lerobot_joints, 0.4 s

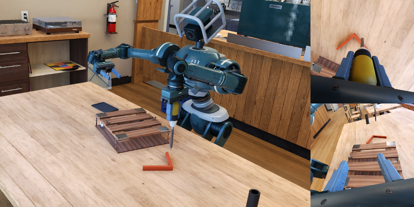R joints 68 78 -67 99 -22 71 -82, 419 -242 261, 0 96 -28, 100 0 1, 60. L joints 105 42 -87 62 -85 109 -66, 553 339 276, -3 0 -100, 100 4 -3, 35. Torso joints 318. Base. Camera 1480 1175 803, -65 -67 -36, -73 68 8
{"right_j1.pos": 67.8, "right_j2.pos": 77.6, "right_j3.pos": -66.8, "right_j4.pos": 98.9, "right_j5.pos": -21.9, "right_j6.pos": 71.3, "right_j7.pos": -82.2, "right_grip.pos": 54, "left_j1.pos": 105.0, "left_j2.pos": 42.2, "left_j3.pos": -87.1, "left_j4.pos": 62.1, "left_j5.pos": -85.2, "left_j6.pos": 108.5, "left_j7.pos": -66.3, "left_grip.pos": 32, "t1.pos": 318.1, "forward.pos": 0.0, "left.pos": 0.0, "turn_left.pos": 0.0}

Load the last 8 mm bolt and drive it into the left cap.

{"right_j1.pos": 67.7, "right_j2.pos": 77.6, "right_j3.pos": -66.8, "right_j4.pos": 98.7, "right_j5.pos": -21.8, "right_j6.pos": 71.5, "right_j7.pos": -82.5, "right_grip.pos": 54, "left_j1.pos": 105.1, "left_j2.pos": 42.1, "left_j3.pos": -87.0, "left_j4.pos": 62.1, "left_j5.pos": -85.2, "left_j6.pos": 108.7, "left_j7.pos": -66.2, "left_grip.pos": 0, "t1.pos": 318.2, "forward.pos": 4.4, "left.pos": 31.8, "turn_left.pos": 0.0}
